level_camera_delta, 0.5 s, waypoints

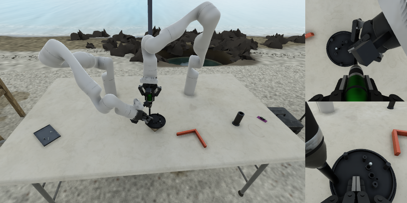R -4 661 659, 66 66 36, 48 0 -88, 0. L -6 530 703, 0 100 -2, -100 0 8, 30. Camera 741, 1 62 78, 100 -2 0

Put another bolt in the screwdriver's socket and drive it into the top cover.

R500507502500500501500 L502507501501500499470
